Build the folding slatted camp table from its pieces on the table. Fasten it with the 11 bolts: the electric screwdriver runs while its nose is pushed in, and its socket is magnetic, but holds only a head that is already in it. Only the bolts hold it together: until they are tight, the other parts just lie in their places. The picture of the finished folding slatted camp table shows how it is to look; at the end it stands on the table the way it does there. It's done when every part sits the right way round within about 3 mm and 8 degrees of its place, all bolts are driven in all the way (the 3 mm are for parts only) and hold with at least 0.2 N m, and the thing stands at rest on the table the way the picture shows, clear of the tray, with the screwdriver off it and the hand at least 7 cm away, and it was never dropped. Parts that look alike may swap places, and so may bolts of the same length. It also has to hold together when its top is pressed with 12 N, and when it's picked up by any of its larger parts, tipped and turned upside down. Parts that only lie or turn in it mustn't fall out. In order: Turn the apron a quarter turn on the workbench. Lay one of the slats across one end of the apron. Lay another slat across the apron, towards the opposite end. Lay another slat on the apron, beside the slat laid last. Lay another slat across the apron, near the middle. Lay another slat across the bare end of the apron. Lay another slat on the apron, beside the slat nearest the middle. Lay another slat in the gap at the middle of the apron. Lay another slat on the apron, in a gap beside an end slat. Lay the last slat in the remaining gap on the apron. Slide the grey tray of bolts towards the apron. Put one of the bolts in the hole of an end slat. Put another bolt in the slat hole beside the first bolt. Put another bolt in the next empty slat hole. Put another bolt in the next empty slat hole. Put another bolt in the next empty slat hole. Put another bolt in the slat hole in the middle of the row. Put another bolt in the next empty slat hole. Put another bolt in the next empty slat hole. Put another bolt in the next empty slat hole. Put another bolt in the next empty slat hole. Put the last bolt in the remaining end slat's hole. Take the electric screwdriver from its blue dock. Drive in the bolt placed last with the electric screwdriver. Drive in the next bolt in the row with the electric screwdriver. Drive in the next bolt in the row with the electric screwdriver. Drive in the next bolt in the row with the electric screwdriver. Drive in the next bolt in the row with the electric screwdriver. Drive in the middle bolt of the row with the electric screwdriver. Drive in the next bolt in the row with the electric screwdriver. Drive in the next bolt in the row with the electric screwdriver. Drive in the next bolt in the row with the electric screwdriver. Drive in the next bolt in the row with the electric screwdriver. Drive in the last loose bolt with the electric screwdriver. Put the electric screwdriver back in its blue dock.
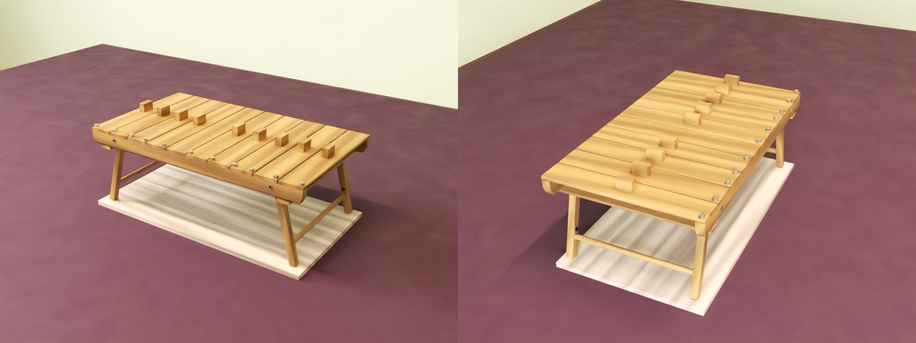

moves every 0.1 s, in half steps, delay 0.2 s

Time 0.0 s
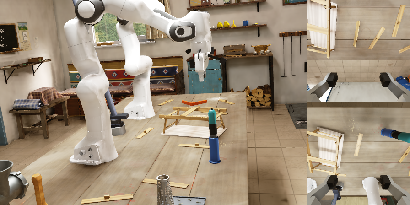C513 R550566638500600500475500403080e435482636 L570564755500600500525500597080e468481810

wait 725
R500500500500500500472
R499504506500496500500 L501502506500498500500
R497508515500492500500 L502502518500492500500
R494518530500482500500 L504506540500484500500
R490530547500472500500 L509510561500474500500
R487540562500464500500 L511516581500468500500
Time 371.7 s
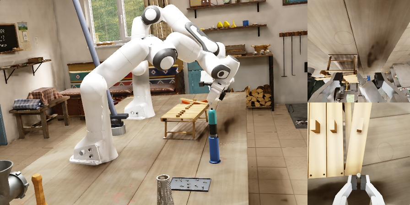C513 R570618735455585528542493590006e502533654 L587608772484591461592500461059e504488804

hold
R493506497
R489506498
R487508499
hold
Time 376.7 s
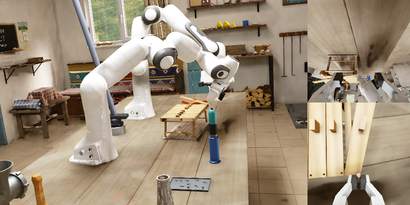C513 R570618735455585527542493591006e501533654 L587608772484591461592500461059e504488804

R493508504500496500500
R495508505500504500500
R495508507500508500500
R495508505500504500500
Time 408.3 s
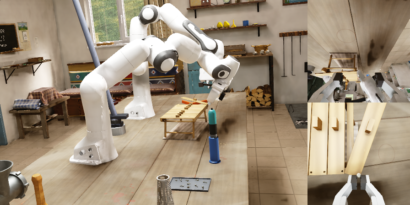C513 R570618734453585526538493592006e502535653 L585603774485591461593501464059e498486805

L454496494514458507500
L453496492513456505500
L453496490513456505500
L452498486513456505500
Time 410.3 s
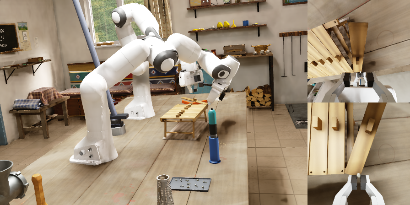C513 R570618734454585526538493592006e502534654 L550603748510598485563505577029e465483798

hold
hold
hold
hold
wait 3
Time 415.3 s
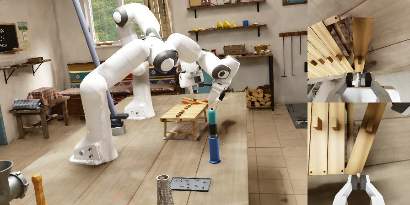C513 R570618734454585526538493592006e502534653 L551604746511598485563505577021e467482797

L504524499500502498500
L502522498
L502514498
L502508500
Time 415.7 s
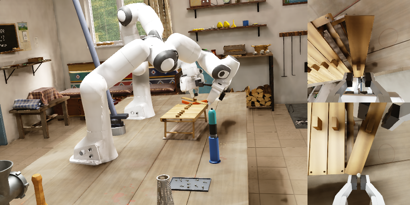C513 R570618734454585526538493592006e502534653 L551609746511598486565503576021e474482796

L502504500500500500500
L500506500
L500506500
L500506500
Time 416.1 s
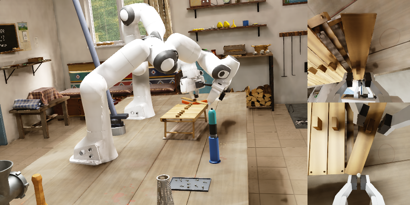C513 R570618734454585526538493592006e502534653 L552611746512598486565503576021e477483796

hold
L500504500
L500504500500500500478
hold
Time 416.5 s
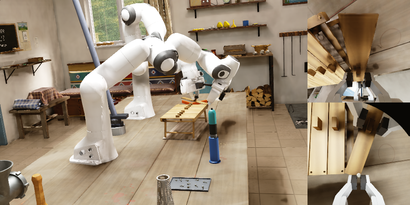C513 R570618734454585526538493592006e502534653 L552612746512598486565503576021e479483796

hold
hold
hold
hold
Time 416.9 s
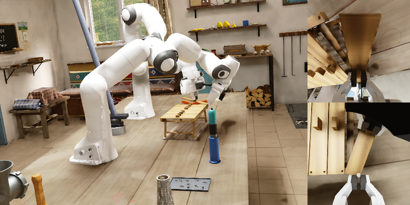C513 R570618734454585526538493592006e502534653 L552613746512598486565503576007e480483796

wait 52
R498500500
R500498500
R500496500
R500494500
R500494500
R500494500
R500496500
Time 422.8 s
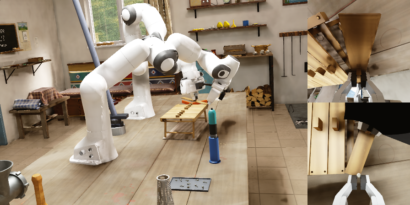C513 R570617734454585526538493592006e502534653 L552613746512598486565503576007e480483796

R500496500
R502496500
R502494500
R500494498
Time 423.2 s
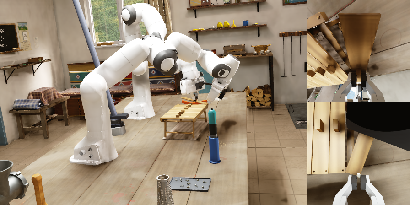C513 R570617734454585526538493592006e502534653 L552613746512598486565503576007e480483796

R500496498
R502496500
R500494500
hold
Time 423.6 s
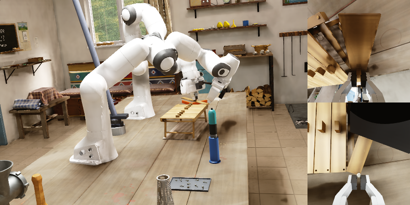C513 R570615734454585526538493592006e502533653 L552613746512598486565503576007e480483796

hold
hold
hold
hold
hold
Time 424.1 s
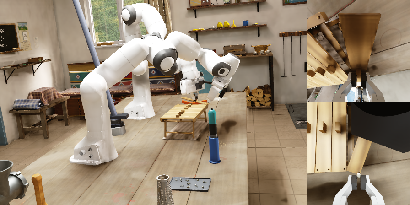C513 R570615734454585526538493592006e502533653 L552613746512598486565503576007e480483796

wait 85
R502498500
R505496495
R510492490
R512490479
R508490470
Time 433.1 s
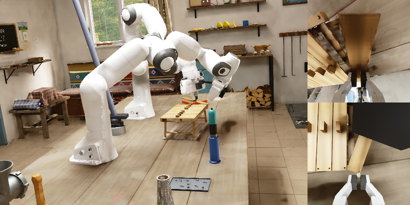C513 R570614733454585526538493592006e502533653 L552613746512598486565503576007e480483796

R497492458
R488492452
R482494447
R481496449 L500498500
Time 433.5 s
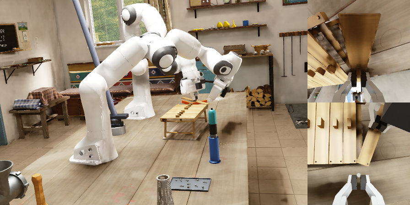C513 R571612726454585526538493592006e501530650 L552613746512598486565503576007e480483796

R485496458e486468481 L500492500
R490496472 L500486502
R495498487 L500486502500498500500
R499500494 L500488500500494498500
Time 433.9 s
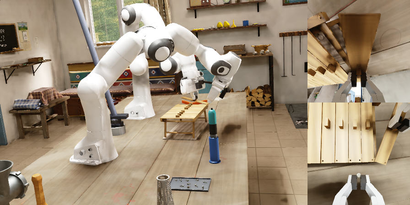C513 R568612717454585526538492592006e498522643 L552612746512598486565503576007e479483796

L498494498499492496500
L495498497501492496500
L495500497499492496500
L495500497499492496500
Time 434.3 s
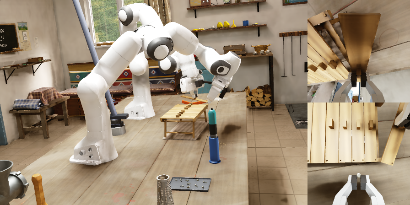C513 R567611715454585526538493592006e498521642 L551610746514598486562502578007e475482796

L495502497499492496500
L497500495499492496500
L497500495499492496500
L495500497499492496500
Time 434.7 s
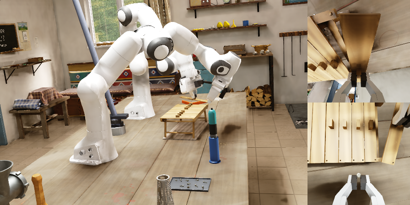C513 R567611715454585526538493592006e498521642 L551610745517598487558501582007e474483795

L495502497497492497500
L495502495497492497500
L495502495499492496500
L497500497499492496500
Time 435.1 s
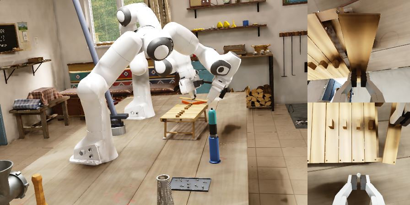C513 R567611715454585526538493592006e498521642 L550610744521597487552500586007e473483794

L497500497497492497500
L497502497497492497500
L495502497499492496500
L497500497499492496500
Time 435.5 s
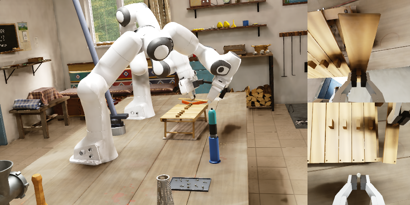C513 R567611715454585526538493592006e498521642 L549610743524596487546500589007e472483793

L497500495497492495500
L495502495497492497500
L495502495497492497500
L494504493499492496500
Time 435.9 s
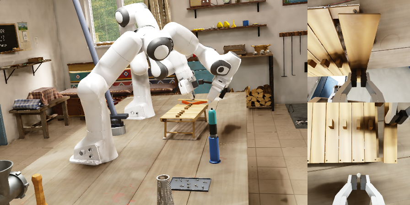C513 R567611715454585526538493592006e498521642 L548611743528595488541500591007e471483792

L494510493
L494514491500498498500
L496512493
hold
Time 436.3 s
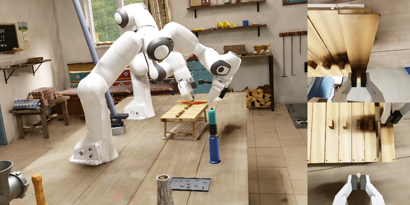C513 R567611715454585526538493592006e498521642 L547612741531594489536499593007e470484790

hold
hold
hold
hold
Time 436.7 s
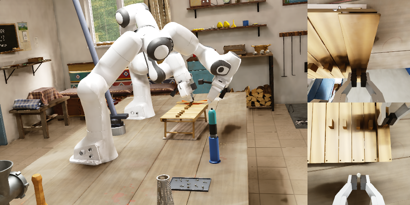C513 R567611715454585526538493592006e498521642 L546613740531594488536500593007e472484788

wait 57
L500504502
L502508502502498500500
L502510502
L500508500
L500508500
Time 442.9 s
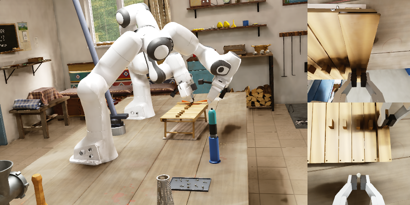C513 R567611715454585526538493592006e498521642 L547614741531594489536499593007e473484787

L500508500
L500508500
L498508500
L498506502500498500500
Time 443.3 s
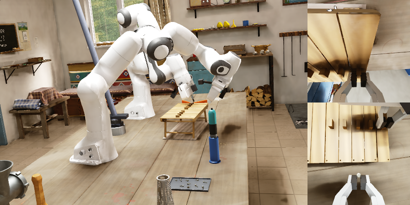C513 R567611715454585526538493592006e498521642 L547616741531594489535499593007e474485786

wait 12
L498506502
hold
hold
hold
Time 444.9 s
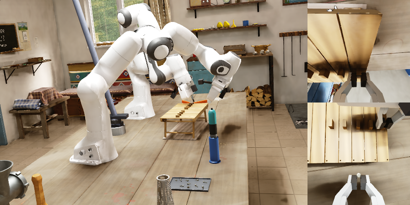C513 R567611715454585526538493592006e498521642 L547616741531594489535499594007e475485786

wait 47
L498504502
L498502502500498500515
L498502502500498500512
hold
hold
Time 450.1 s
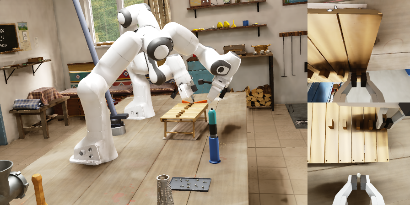C513 R567611715454585526538493592006e498521642 L547616741532594489535499594010e475485785

L500496500
L500488500
L503478503502504502500
L510466508502512502500e471492529
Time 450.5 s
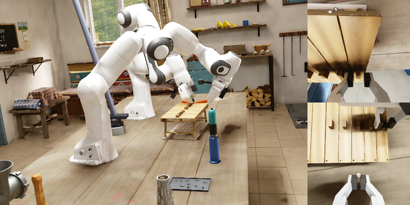C513 R567611715454585526538493592006e498521642 L547616741532594489535499594019e475485785

L519462514503522503540
L530474524504536507540
L540490534504548509536
L545500539502552508500
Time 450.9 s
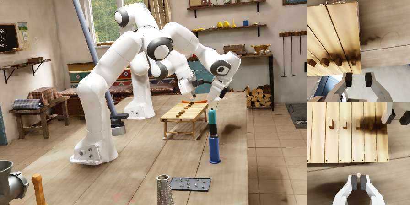C513 R567611715454585526538493592006e498521642 L550609743528595487546498589031e470483791

L545500539501552506500
L548500541499554504500
L550500540499556504500
L550498542497556503500
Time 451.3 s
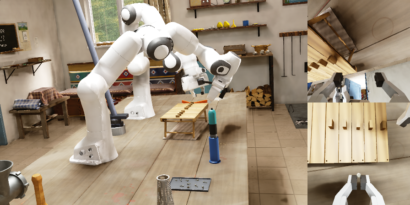C513 R567611715454585526538493592006e498521642 L558609750518596480573500568060e478482798

L550498542495556503500
R502500508 L550498542492556502500
R502500518498500502500 L548500541492558500500
R501502535497498505500 L548498543489556498500
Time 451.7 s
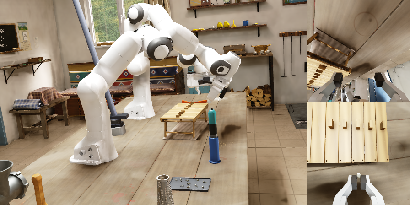C513 R567611716454585526538493592006e498521642 L569609760503596472596505527060e486483801

R504502548495498505500 L548498541487554497500
R505502554495498505500 L547498539485550497500
R506500556495498505500 L540498534485544497500
R505504552497498505500 L530500526489532498500
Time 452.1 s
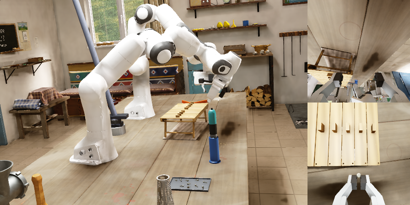C513 R568611723451584523537496593006e500526647 L580608768491593465599503485060e494485803

R500510549497498505500 L518500517493520497500
R499514533 L508500507
R494516520
hold
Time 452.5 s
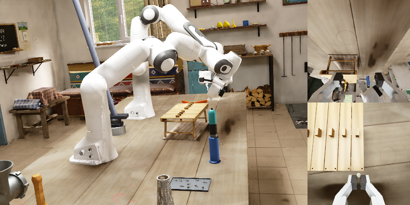C513 R569612733448583520536500593006e502535656 L585608773485591461593501464060e501487804

R498504502
hold
hold
hold
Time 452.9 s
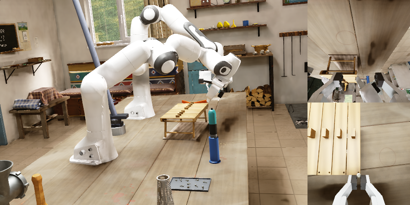C513 R568614735448583520536500593006e502537657 L585608773485591461593500464060e502487804

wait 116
R500502500502500502500
R500506500503500503500
R502508500
R500506502
R500504500
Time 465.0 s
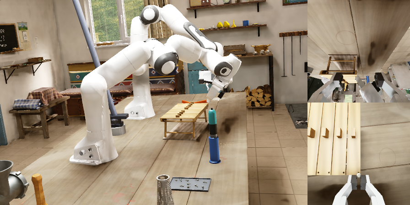C513 R568615735447582521536500593006e502538657 L585608773485591461593500464060e501487804

R498506500
R500508500
R500508500
R500506500
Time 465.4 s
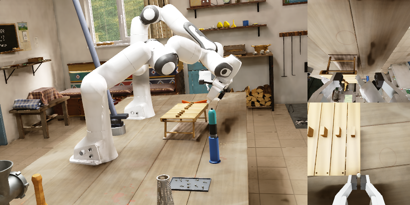C513 R568616735446582521536499593006e503539657 L585608773485591461593500464060e501487804

R500504500
hold
hold
hold
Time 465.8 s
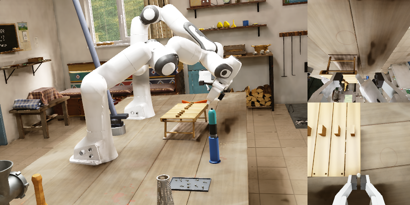C513 R568617735446582521536499593006e503539657 L585608773485591461593500464060e501487804

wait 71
R500500500500500500515
R500500500500500500505
hold
hold
hold
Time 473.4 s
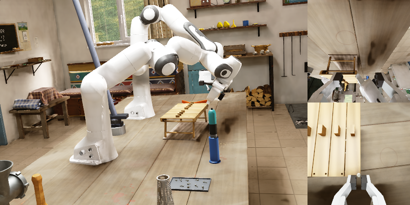C513 R568617735446582521536499593016e503540657 L585608773485591461593500464060e501487804

R503494497
R507484494500500500511
R509466484498504500500
R505448468495512503500
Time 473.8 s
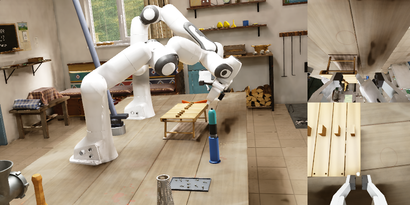C513 R568617735446582521536500593011e503540657 L585608773485591461593500464060e501487804

R497436447489518506500
R486434434484524510500
R480434427482528510500
R479434421482530510500
